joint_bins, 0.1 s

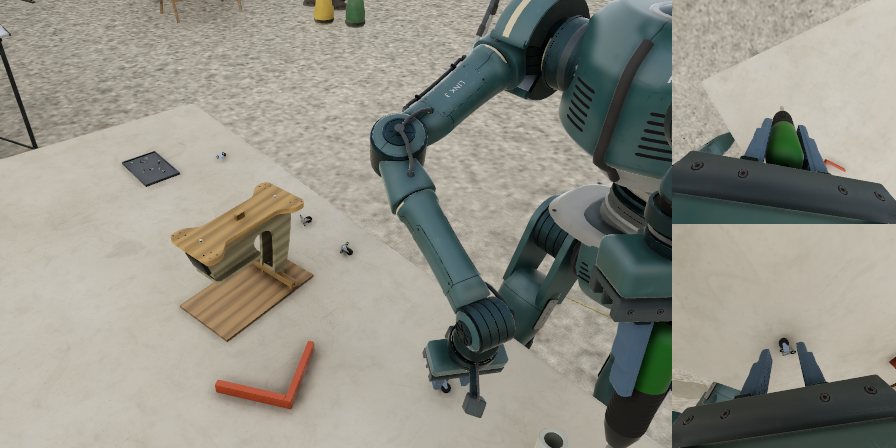R joints 71 2 -109 75 -99 85 15, 385 -18 40, -15 -29 -95, 89 -46 0, 35. L joints 111 43 -91 86 97 -106 97, 510 264 424, 7 12 -99, 82 -58 -1, 34. Torso joints 449. Base. Camera 892 355 800, -48 -64 -60, -80 60 0

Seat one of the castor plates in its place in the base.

127 128 127 128 127 127 128 82 128 128 128 128 128 128 128 0 128 128 128 128
